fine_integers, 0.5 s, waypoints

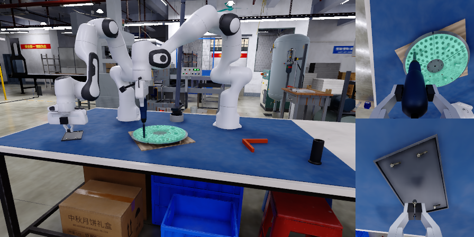R 504 -485 41, 0 0 -100, -22 98 0, 2. L 499 -53 211, 1 0 -100, -97 -25 -1, 36. Camera 1406 326 380, -95 -21 -24, -22 97 1
50379,-48545,4130,-3498,31204,8,165,49891,-5344,21057,-24765,19224,-32,3582

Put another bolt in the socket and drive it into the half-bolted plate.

50308,-47578,4657,2252,31791,41,31,49845,-5334,20719,-24782,19211,-41,2662
